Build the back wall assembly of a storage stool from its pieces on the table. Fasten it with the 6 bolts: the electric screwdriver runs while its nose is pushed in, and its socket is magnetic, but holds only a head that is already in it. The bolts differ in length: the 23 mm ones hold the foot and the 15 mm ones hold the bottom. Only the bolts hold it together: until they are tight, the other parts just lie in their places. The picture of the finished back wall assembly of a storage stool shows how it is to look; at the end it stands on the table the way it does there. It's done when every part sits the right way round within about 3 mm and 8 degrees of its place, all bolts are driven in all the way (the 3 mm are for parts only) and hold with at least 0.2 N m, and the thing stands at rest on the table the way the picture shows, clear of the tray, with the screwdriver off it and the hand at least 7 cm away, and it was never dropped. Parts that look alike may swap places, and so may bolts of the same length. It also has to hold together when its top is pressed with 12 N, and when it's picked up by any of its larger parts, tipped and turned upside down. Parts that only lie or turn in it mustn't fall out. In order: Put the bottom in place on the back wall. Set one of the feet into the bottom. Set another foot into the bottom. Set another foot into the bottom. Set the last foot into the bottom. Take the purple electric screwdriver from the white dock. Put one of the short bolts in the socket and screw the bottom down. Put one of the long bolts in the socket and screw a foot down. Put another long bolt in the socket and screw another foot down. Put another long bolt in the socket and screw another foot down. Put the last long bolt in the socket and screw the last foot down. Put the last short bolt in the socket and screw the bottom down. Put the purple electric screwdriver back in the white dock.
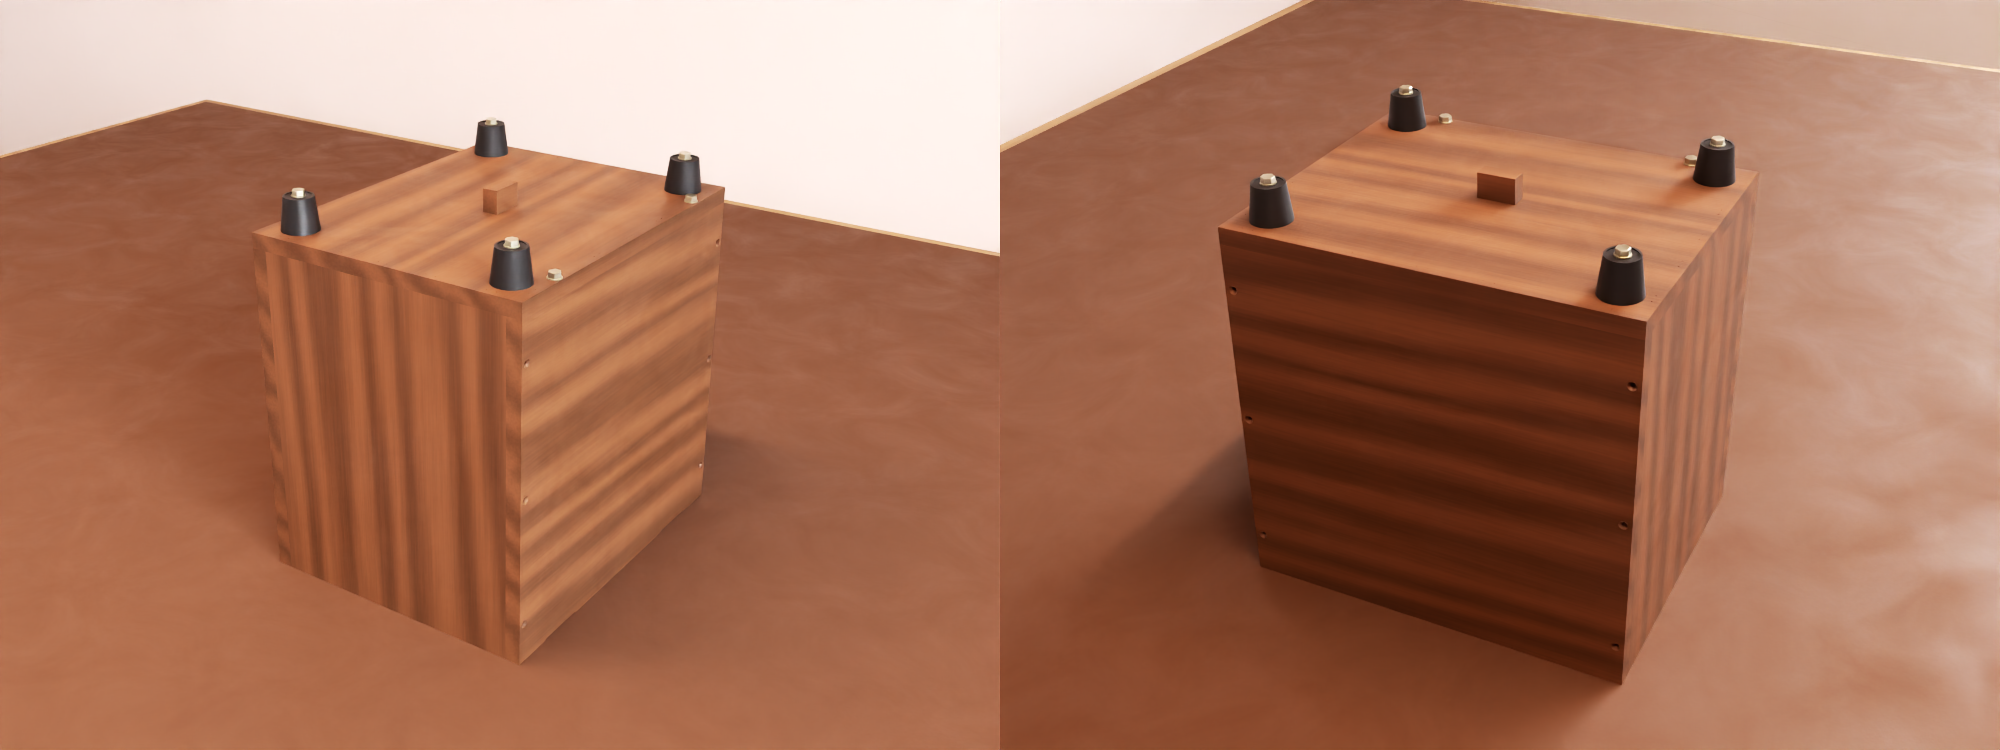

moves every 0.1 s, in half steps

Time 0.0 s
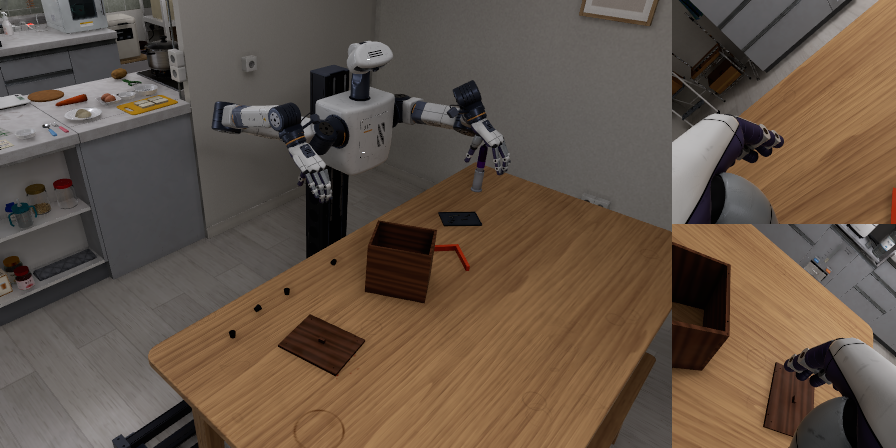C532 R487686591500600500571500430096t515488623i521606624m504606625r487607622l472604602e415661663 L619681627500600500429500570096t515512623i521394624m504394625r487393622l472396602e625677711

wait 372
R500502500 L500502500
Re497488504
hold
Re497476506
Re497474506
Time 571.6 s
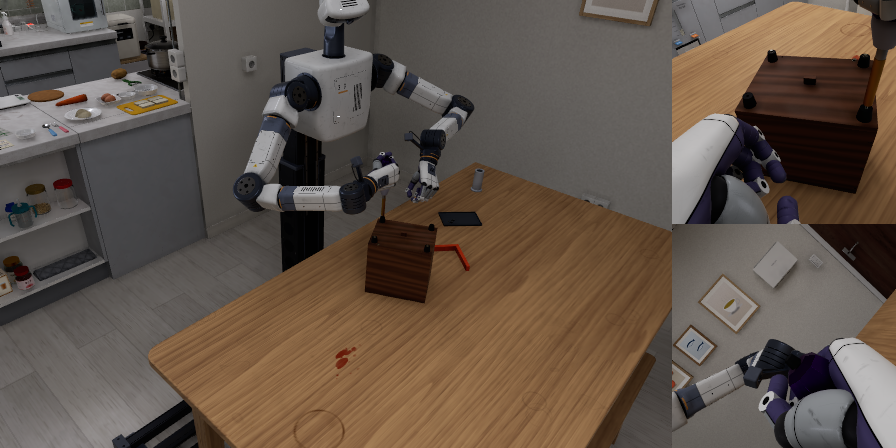C532 R540676624498496600599488501000t535564602i520537568m505536568r491532564l479530562e441697604 L565718633452587486472500596005t518467607i518439608m506457574r490460566l479461560e620678738

R504500498
Rr498512488
R500500500t499503499
Rl500509485
hold
hold
Rt499504498
hold
Rt498504497
Rr499512488
hold
hold
hold
Rt499504498
hold
hold
hold
Rt498505497
hold
Rt499502498
Rt500501499
hold
hold
hold
hold
Rt499502499
hold
Rt499503499
hold
Rt498503498
hold
hold
Rt499503498
Rt499504498r498512488l499509485
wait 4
Rt498504497
hold
hold
Rt499504497r499512488l500509484
hold
hold
hold
R500502500
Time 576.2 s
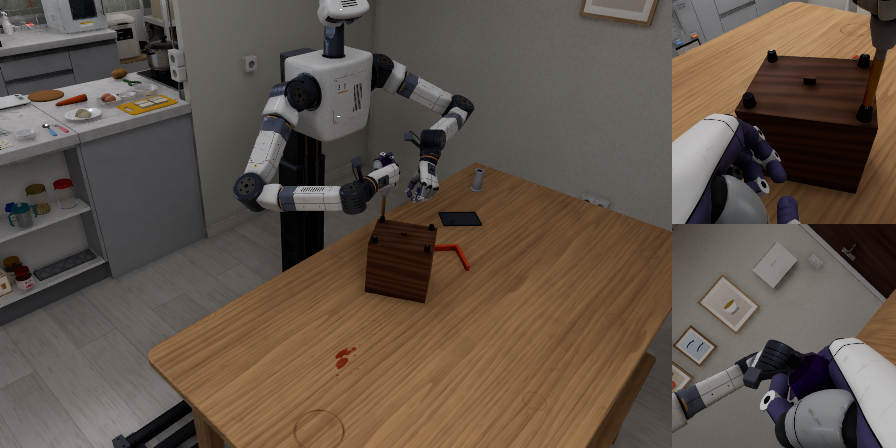C532 R540676624499496600599488501000t534565602i520538568m505536568r491532564l479530562e441697604 L565718633452587486472500596005t518467607i518439608m506457574r490460566l479461560e620678738

R500504500t499504498
R500506500
R502506499
hold
R501506497t498505497
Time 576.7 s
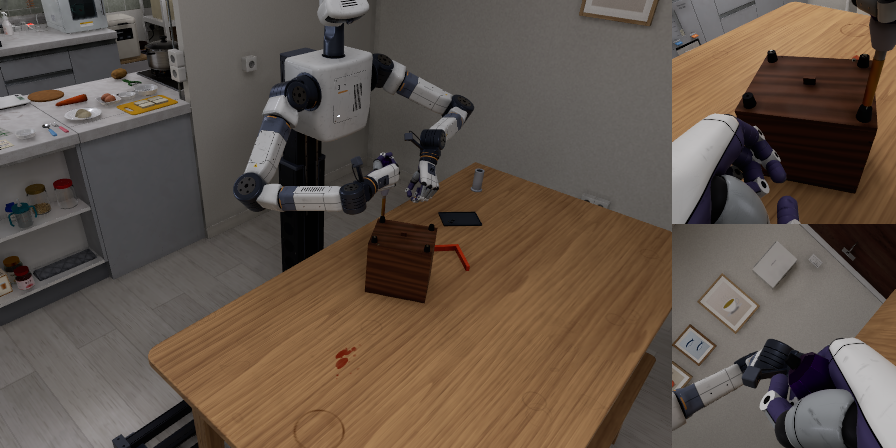C532 R540676625499497600599488501000t535565602i520538568m506536568r491532564l479530562e441697604 L565717633452587486472500596005t518467607i518439608m506457574r490460566l479461560e620678738

hold
R501506497
hold
Rt499503498i501509490
Rt500501499
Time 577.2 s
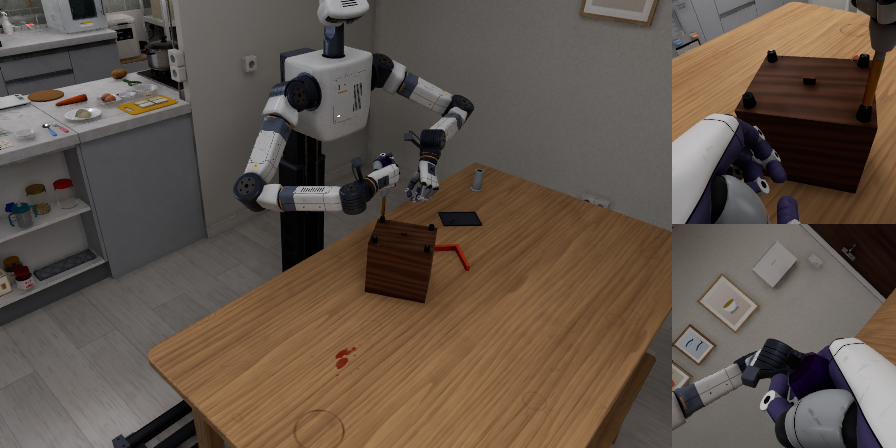C532 R540677625499497600599488501000t534565602i520538568m506536568r491532564l479530562e441697604 L565717634452587486472500596005t518467607i518439608m506457574r490460566l479461560e620678738

hold
hold
Re516534526
R501506497t499502499
R502508499
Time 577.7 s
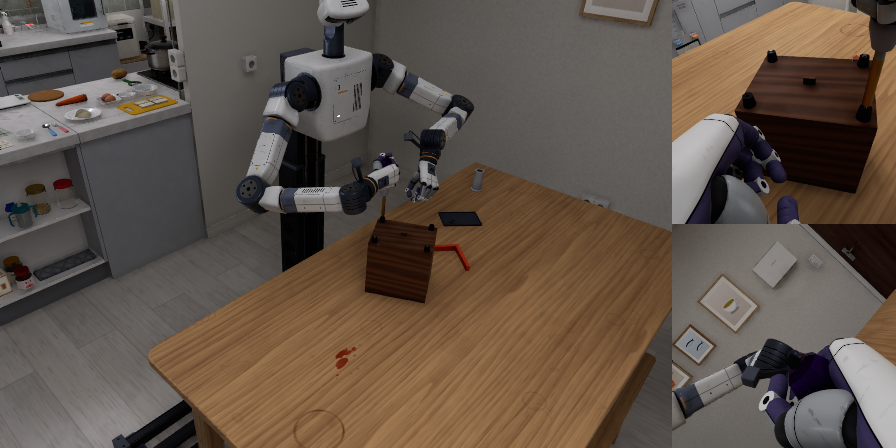C532 R540677624499496600599488501000t535564602i520538568m506536568r491532564l479530562e443701607 L565717633452587486472500596005t518467607i518439608m506457574r490460566l479461560e620678738

Ri501509489
Rt499503499r498512488
R501508497
Rt498503498
hold
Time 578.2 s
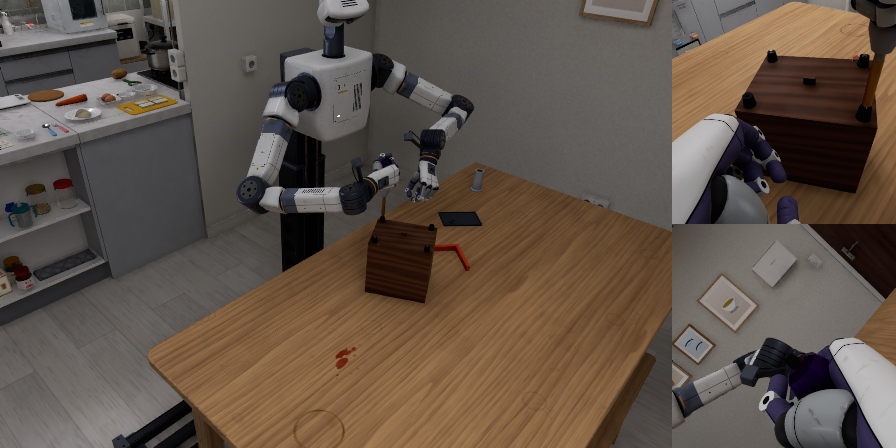C532 R540677625499497600599488501000t535564603i520538568m506536568r491532564l479530562e443701607 L565717634452587486472500596005t518467607i518439608m506457574r490460566l479461560e620678738

hold
Rt499503498
hold
R501508497t499504498
hold
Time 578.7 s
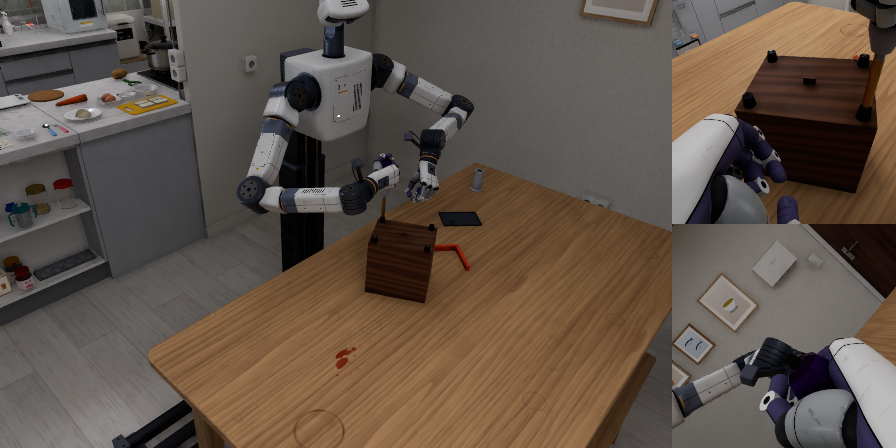C532 R540677625499497600599488501000t534565602i520538568m506536568r491532564l479530562e443701607 L565717634452587486472500596005t518467607i518439608m506457574r490460566l479461560e620678738

hold
hold
hold
hold
R501508497t498504497r499512488
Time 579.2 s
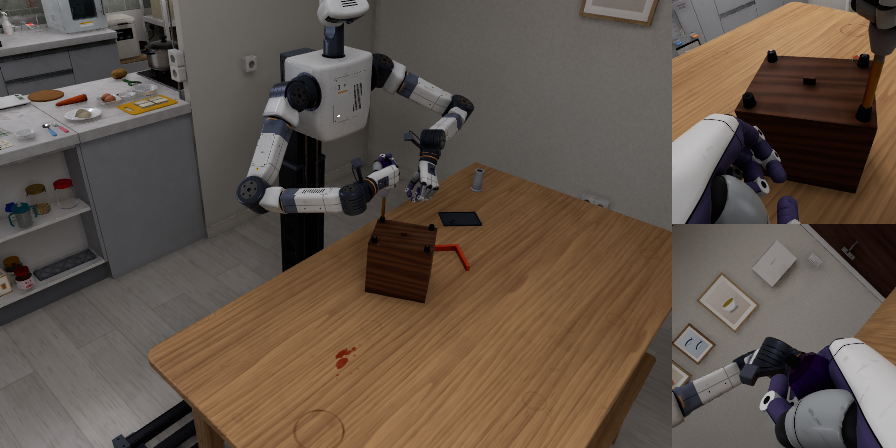C532 R540677625499497600599488501000t535565602i520538568m506536568r491532564l479530562e443701607 L565717634452587486472500596005t518467607i518439608m506457574r490460566l479461560e620678738

hold
hold
hold
hold
hold
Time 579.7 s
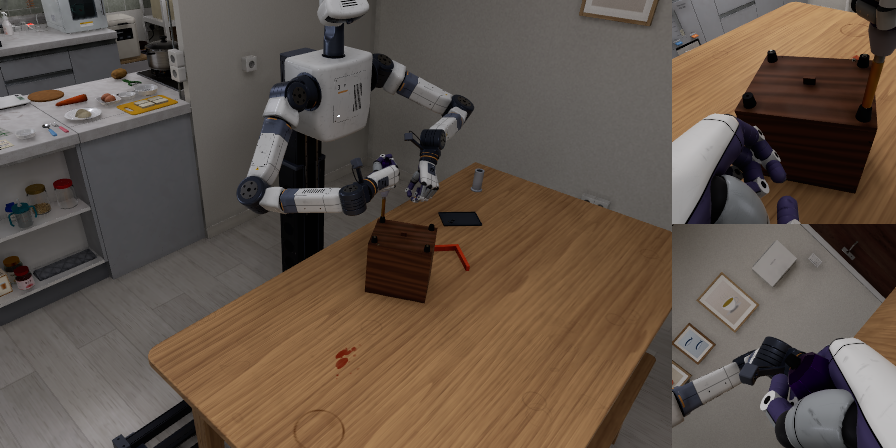C532 R540678625498497600599488501000t534565602i520538568m506536568r491532564l479530562e443701607 L565717634452587486472500596005t518467607i518439608m506457574r490460566l479461560e620678738

R503508496t499504497
hold
hold
hold
hold
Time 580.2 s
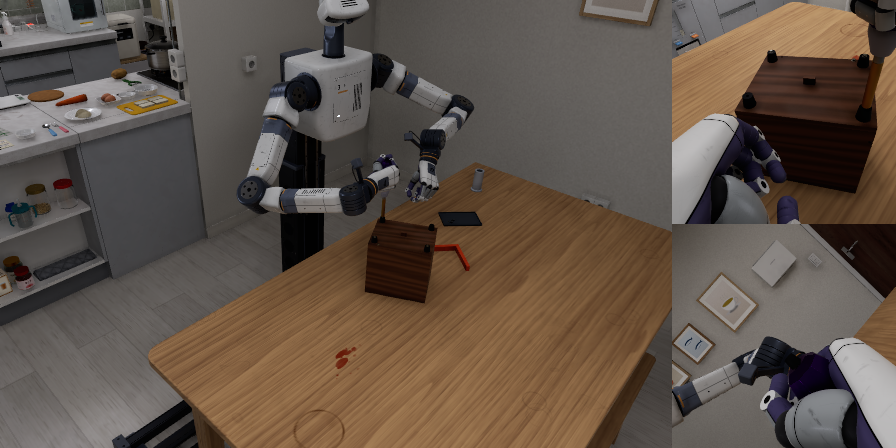C532 R540678625499497600599488501000t534565601i520538568m506536568r491532564l479530562e443701607 L565717634452587486472500596005t518467607i518439608m506457574r490460566l479461560e620678738

hold
Rt499504498
R501508497r498512488
hold
hold
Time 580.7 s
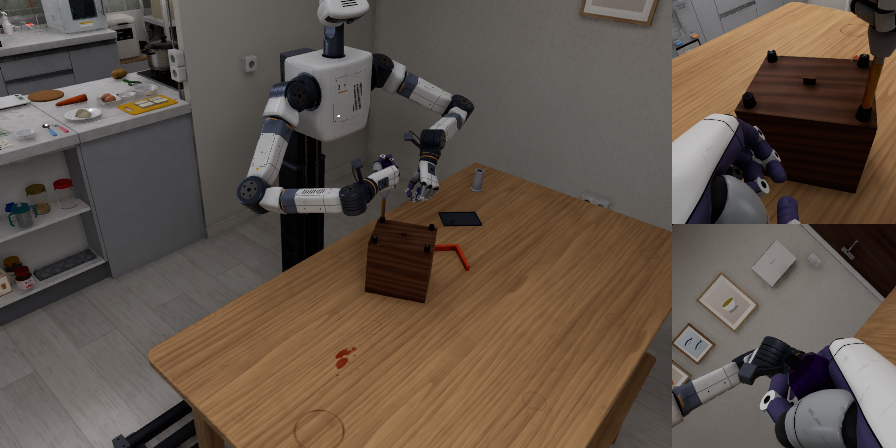C532 R540678625499497600599488501000t535565602i520538568m506536568r491532564l479530562e443701607 L565717634452587486472500596005t518467607i518439608m506457574r490460566l479461560e620678738

hold
hold
hold
R501508497
hold
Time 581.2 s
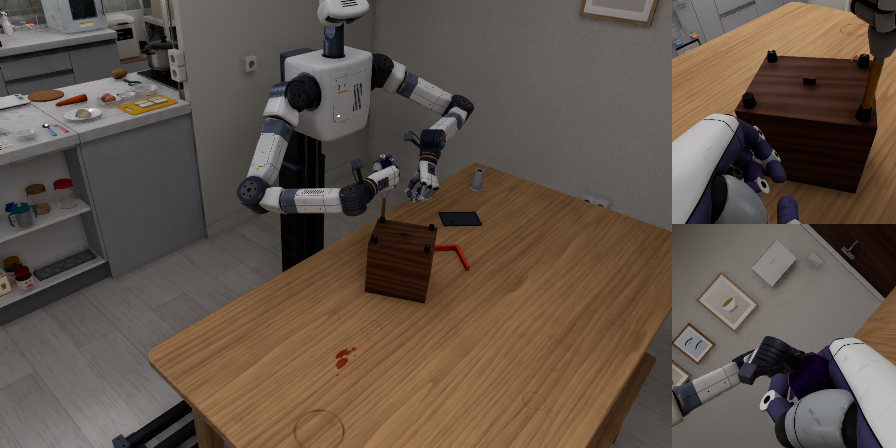C532 R540678625498497600599488501000t535565602i520538568m506536568r491532564l479530562e443701607 L565717634452587486472500596005t518467607i518439608m506457574r490460566l479461560e620678738

hold
hold
Rt498505497
R503508496
hold
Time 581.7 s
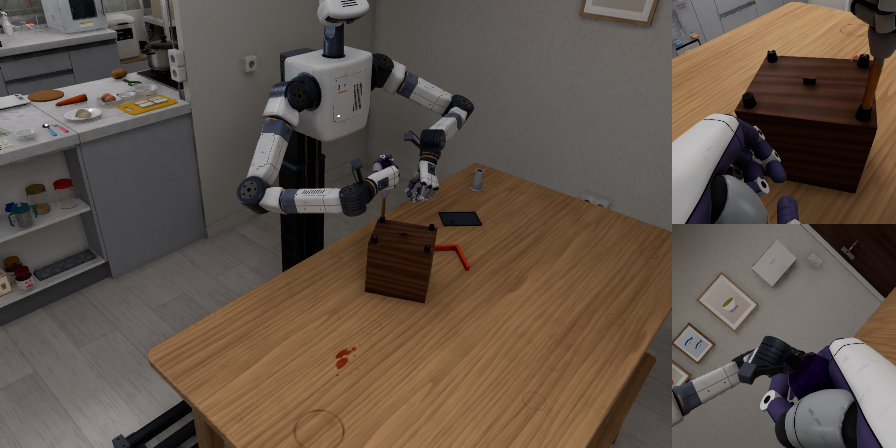C532 R540678625498497600599488501000t534565602i520538568m506536568r491532564l479530562e443701607 L565717634452587486472500596005t518467607i518439608m506457574r490460566l479461560e620678738

hold
Ri501509488
hold
R501508497
hold
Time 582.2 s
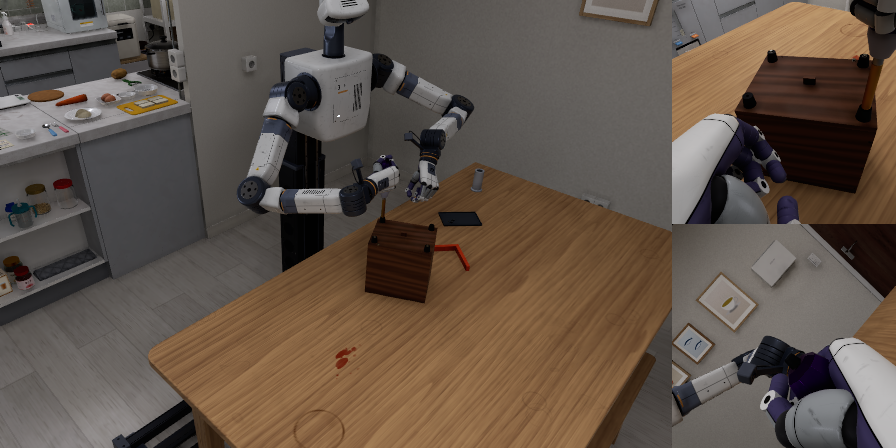C532 R540678625499497600599488501000t534565602i520538568m506536568r491532564l479530562e443701607 L565717634452587486472500596005t518467607i518439608m506457574r490460566l479461560e620678738

hold
hold
hold
hold
hold
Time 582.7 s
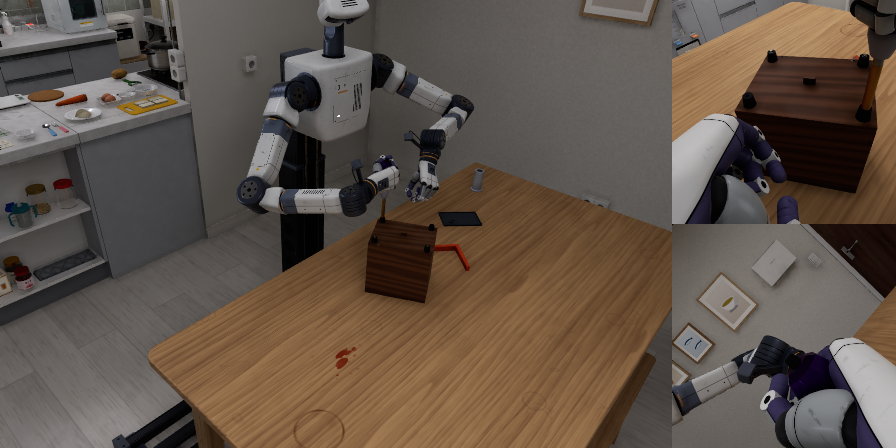C532 R540679625498497600599488501000t534565602i520538568m506536568r491532564l479530562e443701607 L565717634452587486472500596005t518467607i518439608m506457574r490460566l479461560e620678738

R501508497
hold
Rt499504497m499510490
Rt500501499r499512489l500509485
hold
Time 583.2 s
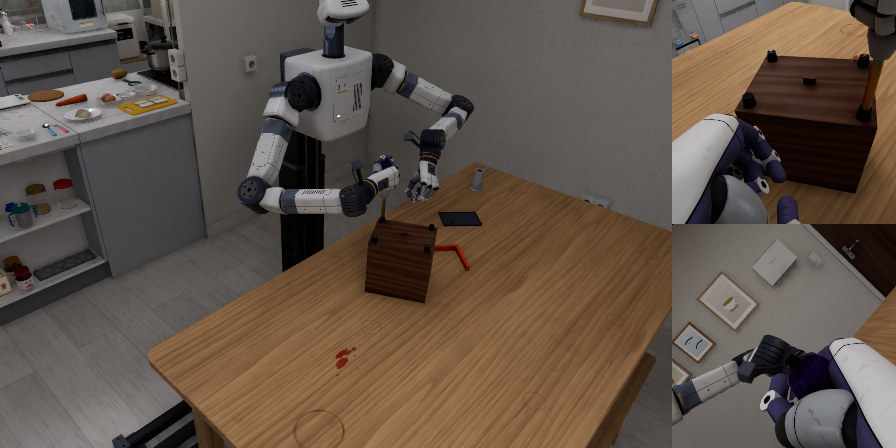C532 R540679625498497600599488502000t534565602i520538568m505536568r491532564l479530562e443702607 L565717634452587486472500596005t518467607i518439608m506457574r490460566l479461560e620678738

Rt500501500
hold
Rt499502499
hold
hold
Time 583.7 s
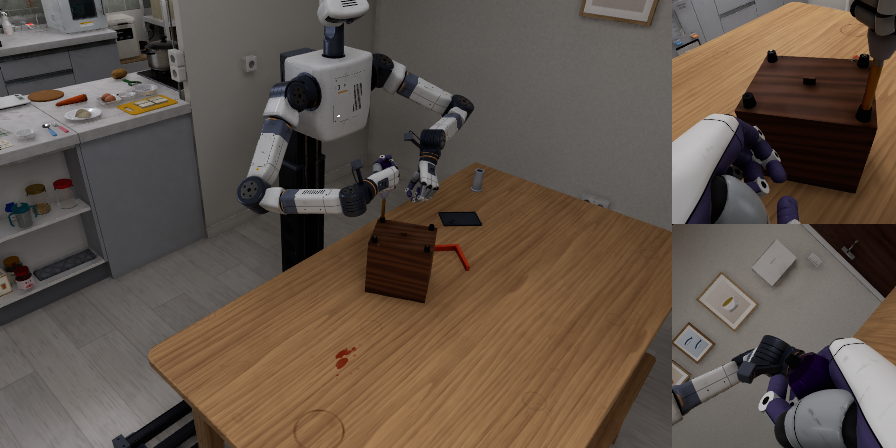C532 R540679625498497600599488501000t535564603i520537568m505536568r491532564l479530562e443702607 L565717634452587486472500596005t518467607i518439608m506457574r490460566l479461560e620678738

hold
R502504495t498503498m500510490
R503500492505500502500
R502496487510500502500
R502496483512500501500t499503498i502509489r498512488
R502494478514500502500
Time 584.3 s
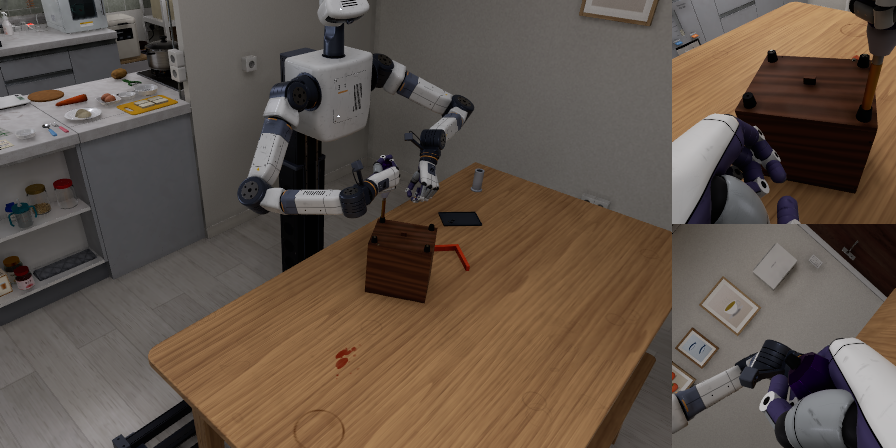C532 R540677623498493600599488501000t534564602i520537568m505536568r491532564l479530562e444702607 L565717633452587486472500596005t518467607i518439608m506457574r490460566l479461560e620678738

R504494473517500502500
R505496470519500501500t500501499i501509489
R505496470521500501500
R505498470522500502500
R507500469522500502500e522522516
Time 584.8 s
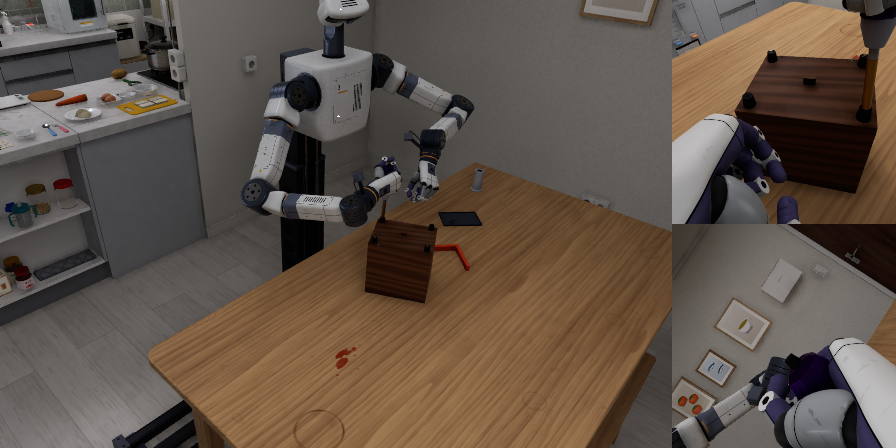C532 R541675617499479598599490499000t535564602i520537568m505536568r491532564l479530562e446703608 L565717633452587486472500596005t518467607i518439608m506457574r490460566l479461560e620678738

R505500470521500501500e528530524
R504502469521500501500e531532529
R504502469522500502500
R506504468522500502500e526520520
R504504469519500501500t499502499
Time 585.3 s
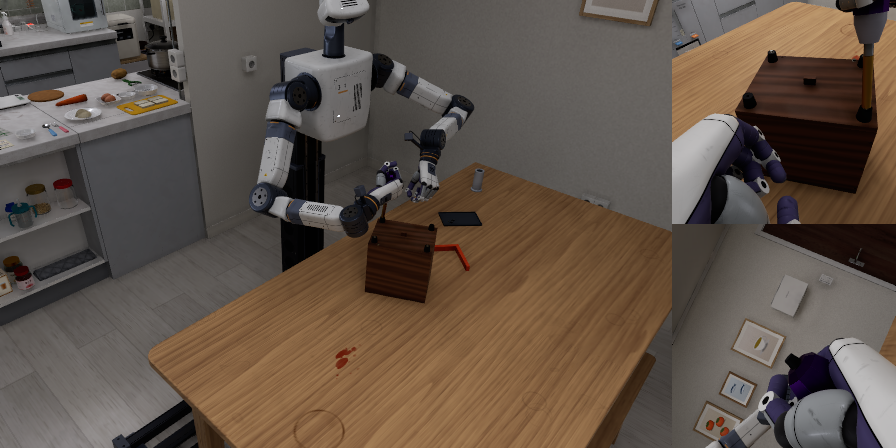C532 R542674609500461592600493497000t535564602i520537568m505536568r491532564l479530562e452709613 L565717633452587486472500596005t518467607i518439608m506457574r490460566l479461560e620677738

R504504473516500501500e525520518
R504504478514500502500t498503499r499512488
R503502480512498501500e522516516
R502500487509498500500t499502499l499509485
R502494495504500498500e516510514
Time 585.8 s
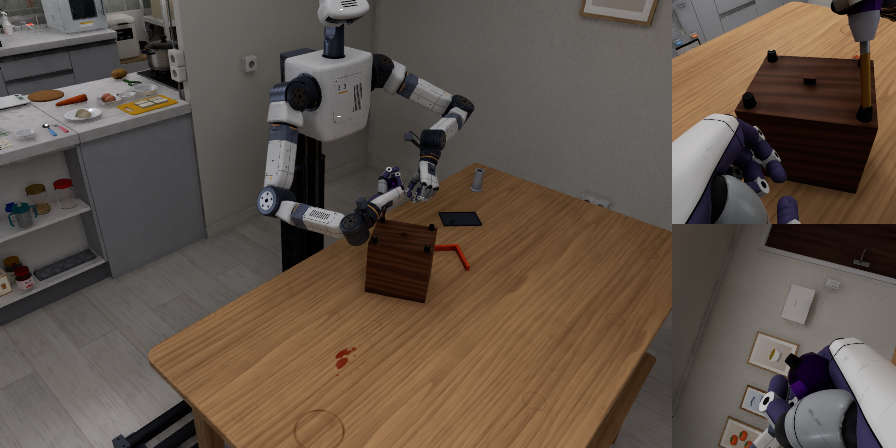C532 R543674603500450586600495497000t535564603i520537568m505536568r491532564l479530562e457713616 L565718633452587486472500596005t518467607i518439608m506457574r490460566l479461560e620678738

R500488500
R499482503t500501499i501509489
R499472503l500509485
R500458500
R500442500t499502499
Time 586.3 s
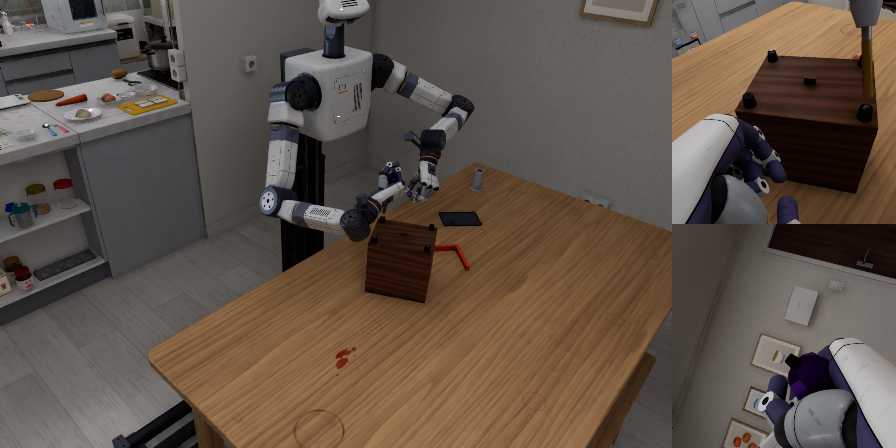C532 R543669603500450586600494497000t535564602i520537568m505536568r491532564l479530562e458713616 L565718633452587486472500596005t518467607i518439608m506457574r490460566l479461560e620678738

R500432500
R500446500t499503499
R498472501
hold
Rt498503498
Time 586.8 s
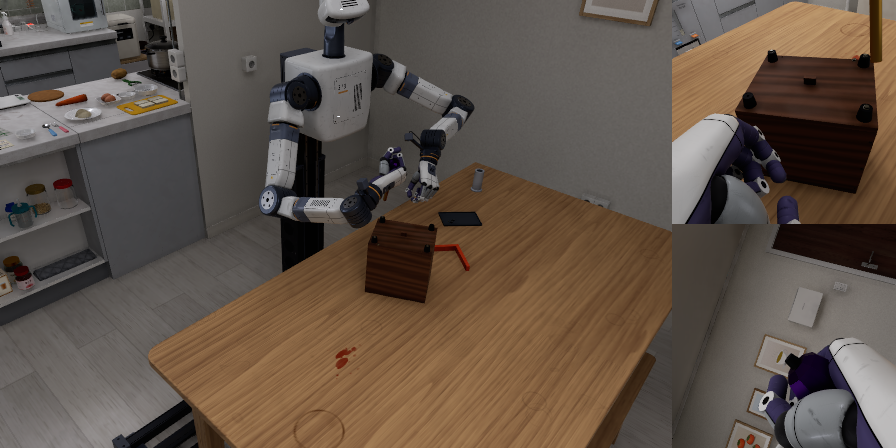C532 R543659603500450586600494497000t535564603i520537568m505536568r491532564l479530562e459711614 L565718633452587486472500596005t518467607i518439608m506457574r490460566l479461560e620678738

R500500500500500500500t498504498
Rt499503498m500509490
Rt500502499
Rt500501499r498511487
hold
hold
Rt499502499
Rt499503498
hold
Rr499512488
hold
Rt498503498
Rt498504498
hold
Rt499502499
Rt500501499
hold
hold
hold
Rt499502499
hold
Rt499503499
hold
hold
hold
Rt498504498
hold
Rt499502498
Rt500501499
Ri501510490
hold
Rt499502499
hold
Rt499503498
hold
hold
Rt499503498
hold
Ri501509489
Rt499503498
Rm500509489
Rt499504498
hold
Rt498504498
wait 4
Rm500510490
hold
Rr499512489
hold
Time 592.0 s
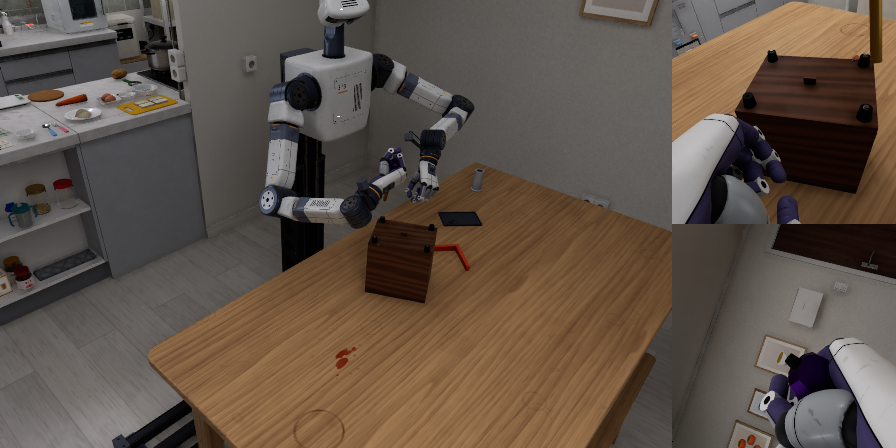C532 R543659603500449586600494497000t534565602i520538568m506536568r491532564l479530562e459711614 L565718633452587486472500596005t518467607i518439608m506457574r490460566l479461560e620678738

Rt499505497
Rl500509484
hold
hold
Rr498512488
hold
Rt499505496
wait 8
Rt498504498i501509488
Rl499509484
hold
hold
Rr499512487
Ri502509488
hold
Rt500502499
Rt500501499l500509484
Rt500501499 B500506500
Rr499512488 B500519500
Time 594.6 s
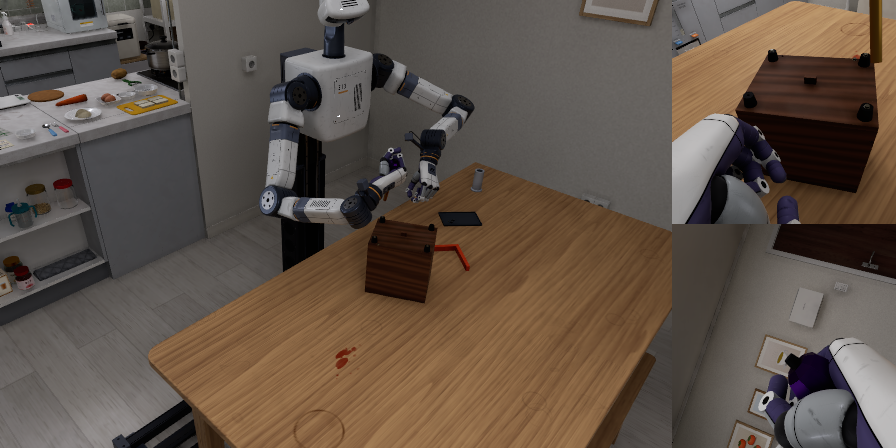C532 R543659603500449586600494497000t535564602i520537568m506536568r491532564l479530562e459711614 L566718634452587486472500596005t518467607i518439608m506457574r490460566l479461560e620678739

B500530501
B500532501
Ri501509489 B500522501
hold
hold
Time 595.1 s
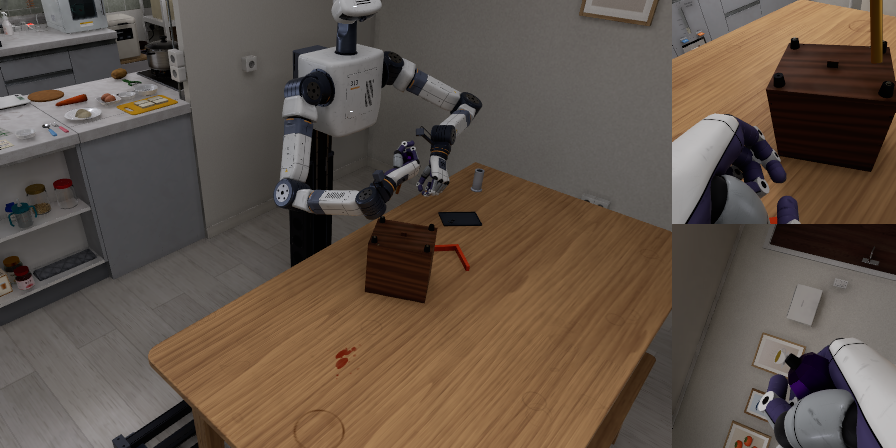C532 R553659614500450586600494497000t535564602i520537568m506536568r491532564l479530562e468711623 L575718644452586486472500596005t518467607i518439608m506457574r490460566l479461560e628678748

hold
hold
hold
hold
Rr498512488
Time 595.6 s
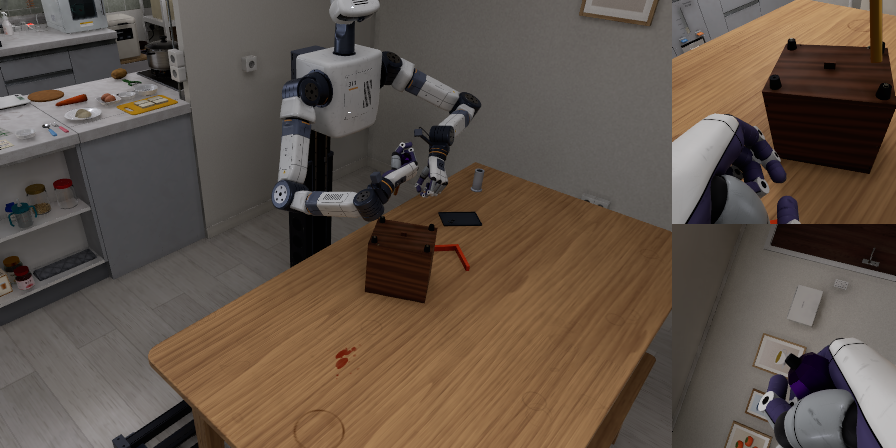C532 R552659612500450586600494497000t535564602i520537568m506536568r491532564l479530562e467711623 L574718643452586486472500596005t518467607i518439608m506457574r490460566l479461560e628678747

hold
hold
Ri500509489
hold
hold
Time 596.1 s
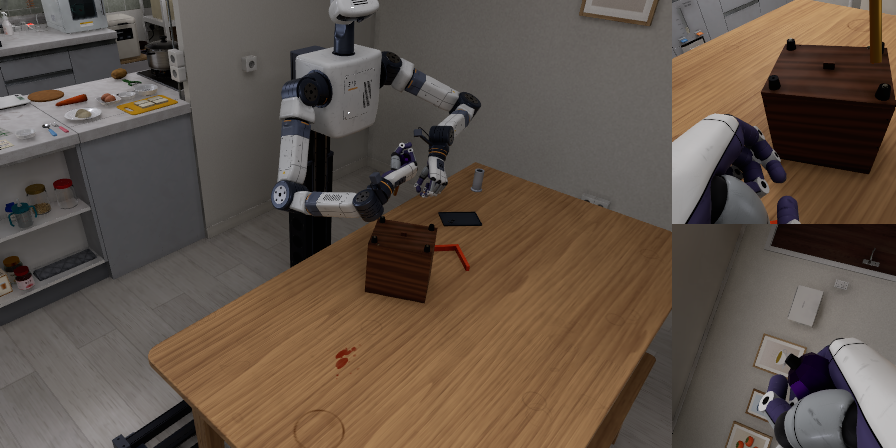C532 R552659612500449586600494497000t535564602i520537568m506536568r491532564l479530562e467711623 L574718642452587486472500596005t518467607i518439608m506457574r490460566l479461560e628678747

Rt499502499
Ri501509489
hold
Rt499503499
hold
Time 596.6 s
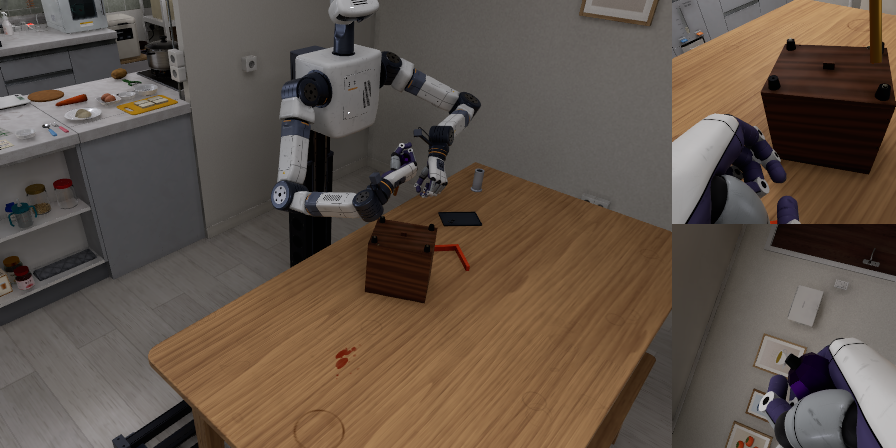C532 R552659612500449586600494497000t535564603i520537568m506536568r491532564l479530562e467711623 L574718642452587486472500596005t518467607i518439608m506457574r490460566l479461560e628678747

Rt499503498r499512488
hold
hold
Rt498504498m499509490
hold
hold
Rt499504497i502509489
hold
Rt499503498
Rt500501499
hold
Rm500510490
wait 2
Rt499501500
hold
Ri501509489 L501500502500502500500
L502500504500508500500
L505504506499516498500
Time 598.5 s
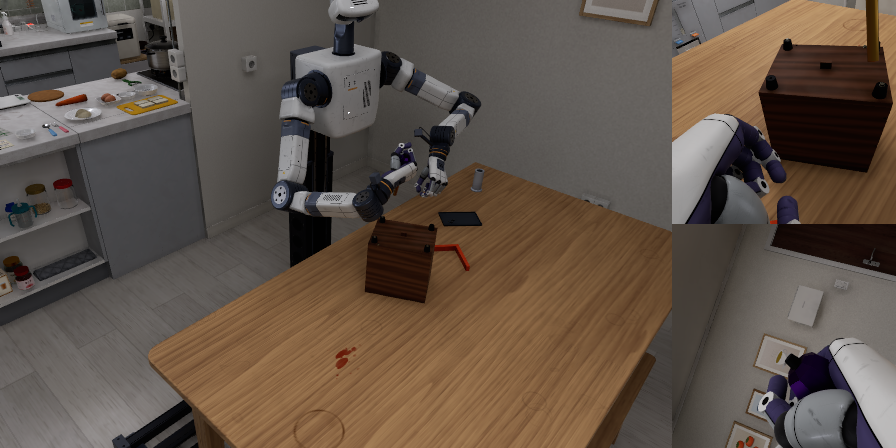C532 R552659612500449586600494497000t535564603i520537568m505536568r491532564l479530562e467711623 L574718643452587488475500597005t518467607i518439608m506457574r490460566l479461560e628677748

Rt499502499 L512508510501526497500
L515512512500538496500
Rm500509489l500509485 L519512515500548496500
L521516518500554496500
L521514518497556495500
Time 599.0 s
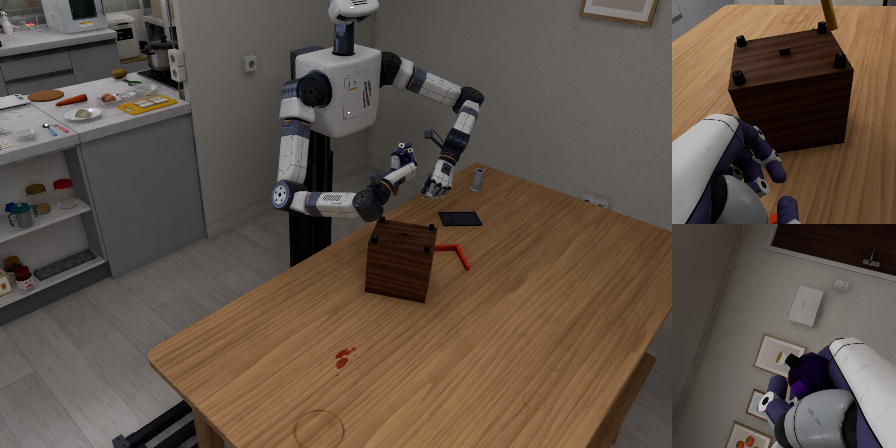C532 R552659612500449586600494497000t535564603i520537568m505536568r491532564l479530562e467711623 L578721647454588506512500599005t518467607i518439608m506457574r490460566l479461560e630672747

L520514521497560495500
L520514521497560495500
Rt499503498 L518514522498560496500
Rm500510490 L518514522496560497500
L517514520495560496500
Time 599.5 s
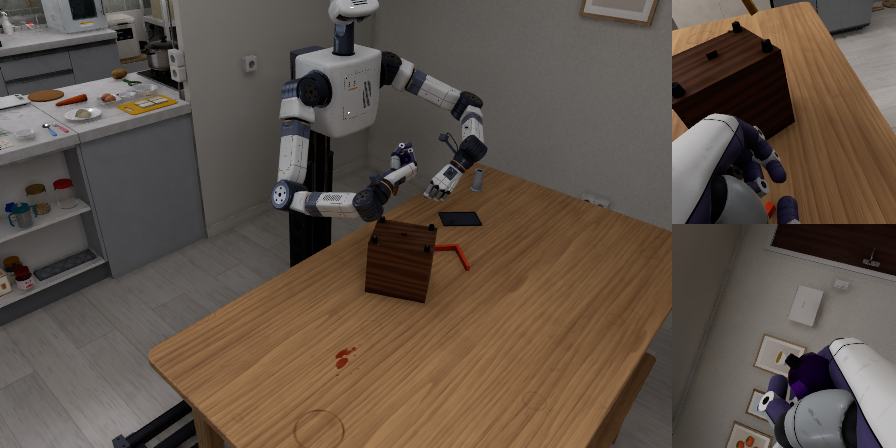C532 R552659612500449586600494497000t535564602i520537568m505536568r491532564l479530562e467711623 L583724653463590523554501584005t518467607i518439608m506457574r490460566l479461560e628675741

Rt499502499i500510490 L517514520495560496500e491498457
Rt499501499 L517514520495560496500
L518516522495558496500
Rt499502499 L519518524495560498500
Ri501509489 L519516524495560498500
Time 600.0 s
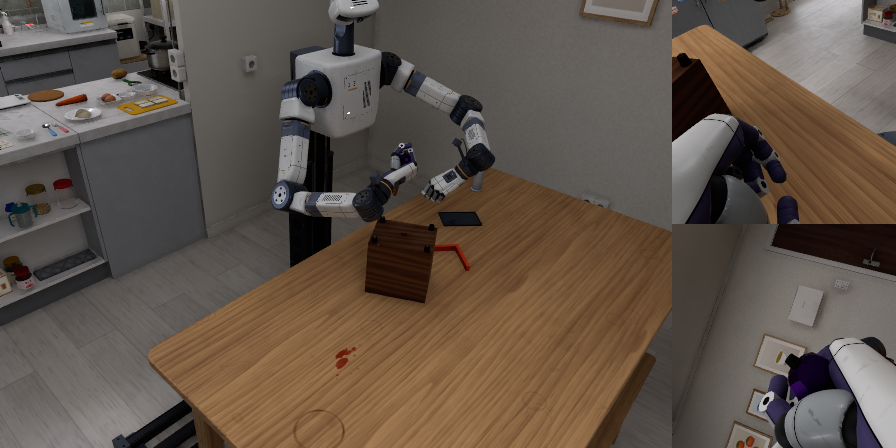C532 R552659612500449586600494497000t535564602i519538568m505536568r491532564l479530562e467711623 L589729659482592534591502542005t518467607i518439608m506457574r490460566l479461560e625675731

L519516524495560498500
L519516524495558498500e488490464
Rt499503499 L519514524495558498500
Ri502509489 L519514524496558500500
Rt499503498 L519516524496560500500
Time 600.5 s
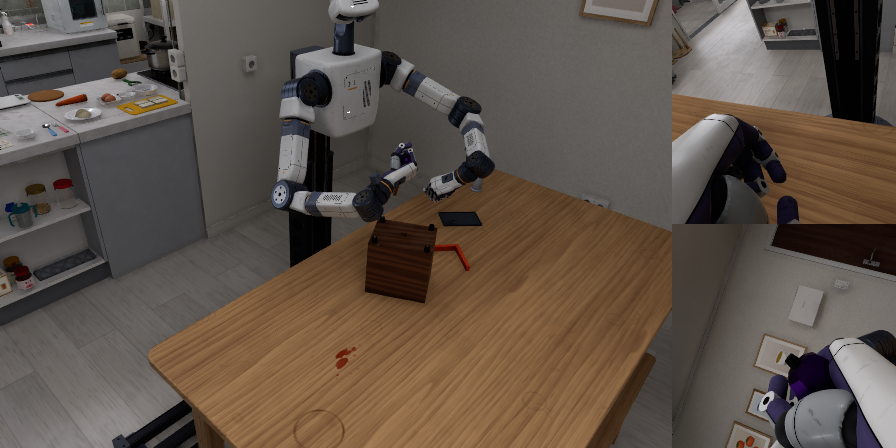C532 R552659612500449586600494497000t535564603i520538568m505536568r491532564l479530562e467711623 L595733665500594534600503493005t518467607i518439608m506457574r490460566l479461560e622674722

L520516526496560500500
Rt499502499r498512489 L520514526495558503500
L520514526495558503500e498486483
Rt500501499 L520516526496558502500e503470480
Ri501509489 L520516526496560502500e506458481
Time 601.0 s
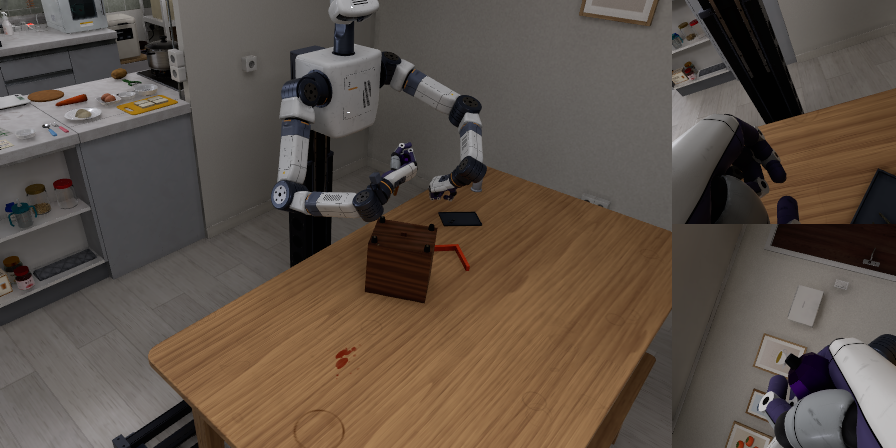C532 R552659612500449586600494497000t535564603i520538568m505536568r491532565l479530562e467711623 L600736670513595527586503449005t518467607i518439608m506457574r490460566l479461560e621671718

L518516527497558504500e506464486
Rt499502499r499512488 L518514527496560505500e505462488
L521514527498558505500e505468493
L523514526498558505500
L521516527498558505500
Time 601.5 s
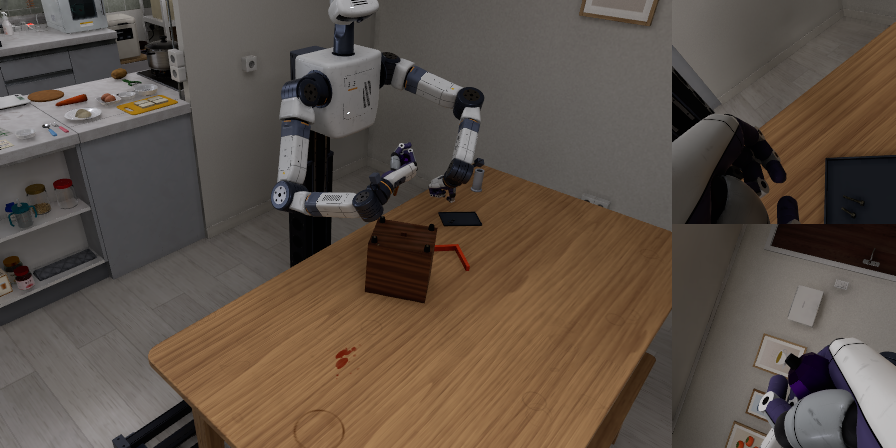C532 R552659612500449586600494497000t535564603i520538568m505536568r491532564l479530562e467711623 L606740677520597515545504411005t518467607i518439608m506457574r490460566l479461560e623663716

Rt498503498 L521514527498558505500
L521514527500558504500e508486511
L520514526500558504500
Rt499502499 L519516524500558504500
Rt500501499 L519518524501554506500
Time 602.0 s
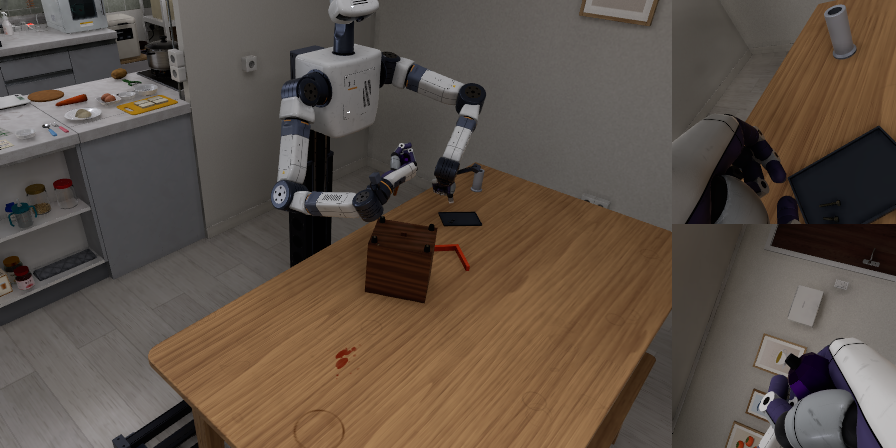C532 R552659612500449586600494497000t534564602i520538568m505536568r491532564l479530562e467711623 L611744683521598504497505400005t518467607i518439608m506457574r490460566l479461560e625661719

L520524521502548504500
Rl500509484 L517530516502540504500
L510534511501528502500
Rt499502499 L505534509499518503500
L501530506
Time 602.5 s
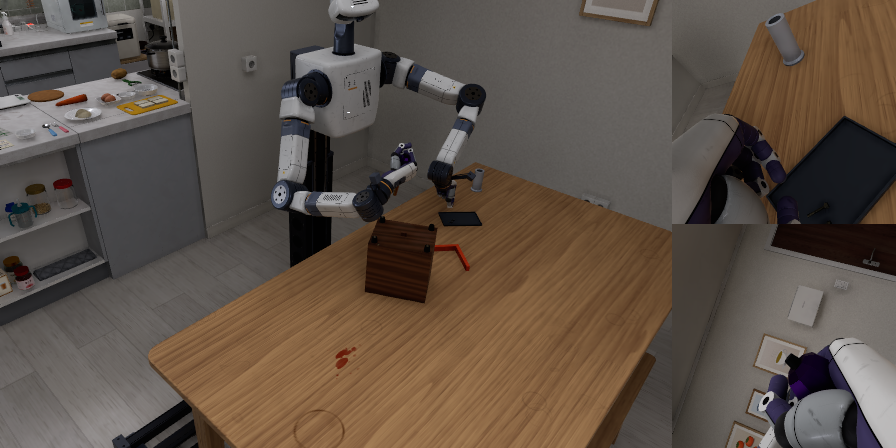C532 R552659612500449586600494497000t535564602i520538568m505536568r491532564l479530562e467711623 L614752686518598499470505405005t518467607i518439608m506457574r490460566l479461560e626662721

Rt499503499 L502522504500504500500
L500514500
L500506500
hold
Rt499503499r498511487
Rt499502499
hold
Rt499501499
hold
Rr499512488
Rt499502499
Rt499503498
hold
hold
Rt499503498
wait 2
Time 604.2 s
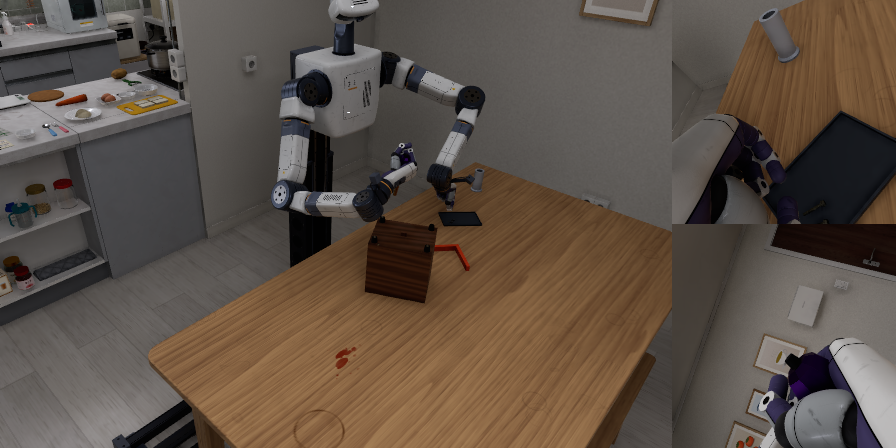C532 R552659612500449586600494497000t535564602i520538568m505536568r491532564l479530562e467711623 L614754686519598500469505405005t518467607i518439608m506457574r490460566l479461560e625663721

Rt499502499 L500504500500498500500
Rt500501499 L502510499500496500500
L504522500500494500500
L507536501500490500500e492518493
L510546502500490500500
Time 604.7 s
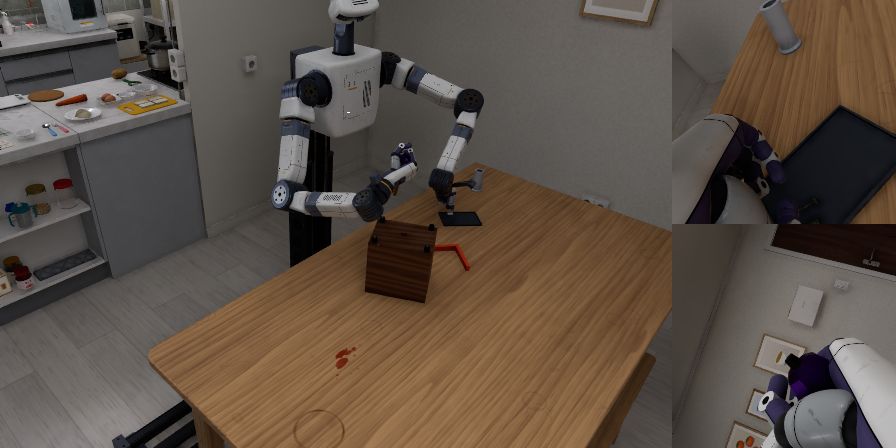C532 R552659612500449586600494497000t535564602i520538568m505536568r491532564l479530562e467711623 L615758686519598500473505404005t518467607i518439608m506457574r490460566l479461560e624666720

Rt499502499 L511548503500490500500
Rl499509485 L508540503500492500500
Rt498503499 L503534501
L500522500
L500514500
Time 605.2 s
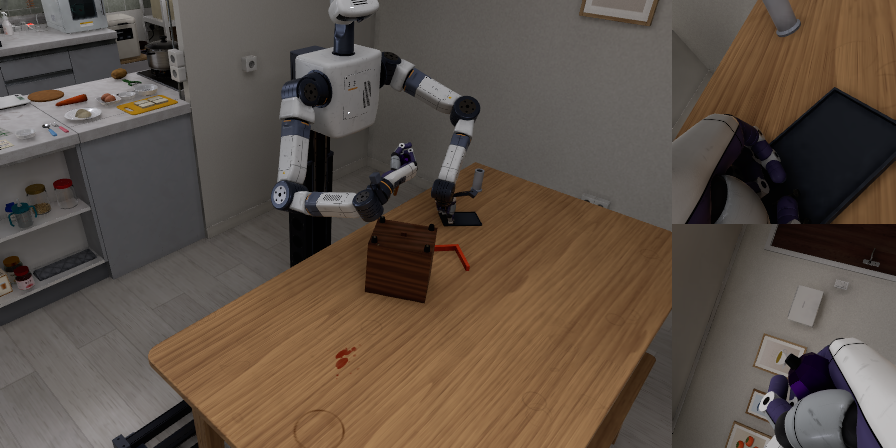C532 R552659612500449586600494497000t535564603i520538568m505536568r491532564l478530562e467711623 L616768686519598502479506402005t518467607i518439608m506457574r490460566l479461560e621672719

Rt499502499
Rt500501499 L500502500
Rl500509485
L501502502500498500500
Rt499502499 Lt499501500
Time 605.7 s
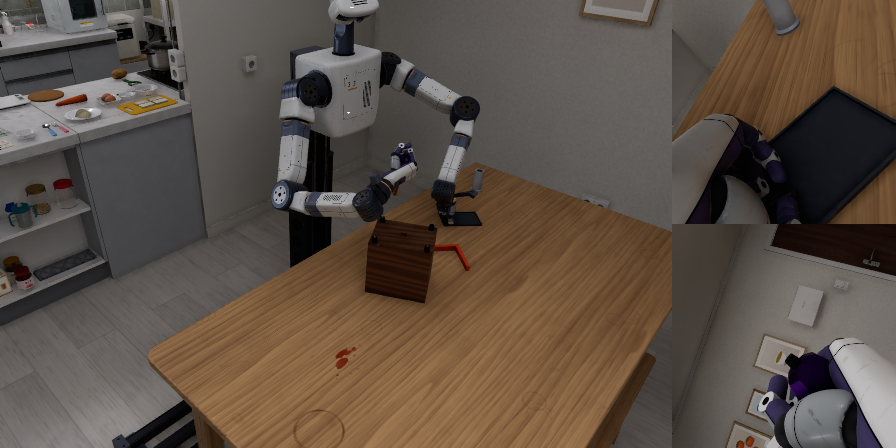C532 R552659612500449586600494497000t535564602i520538568m505536568r491532564l479530562e467711623 L616769686519598502479506402004t518467606i518439608m506457574r490460566l479461560e621672719

hold
Rt499503499
hold
Rt499503498 Lt500501501
L498502501
Rt499502499 L499502503500494500500
Rl500509484 L500502504500484500500
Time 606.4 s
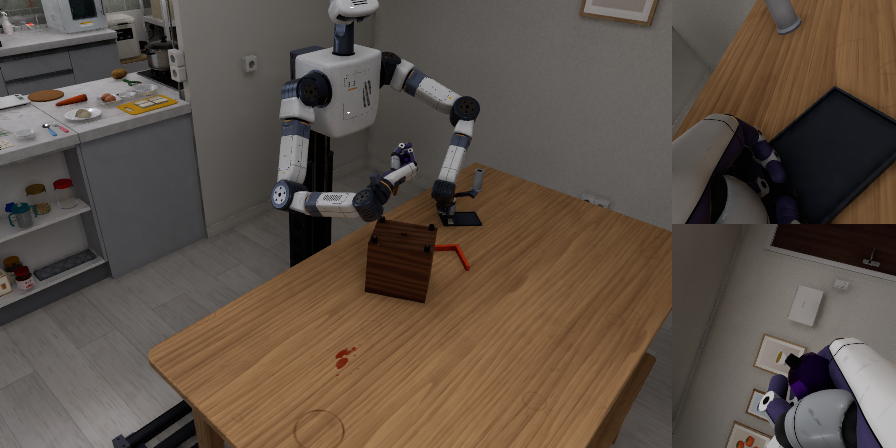C532 R552659612500449586600494497000t535564602i520538568m505536568r491532564l479530562e467711623 L616769686519598502480505402005t518467606i518439608m506457574r490460566l479461560e621673719

Ri500509488 L501502506500474500500t500501502
L501502506500470500500
L501502506500470500500
L502502508500472500500
Ri501509489 L502502508500472500500
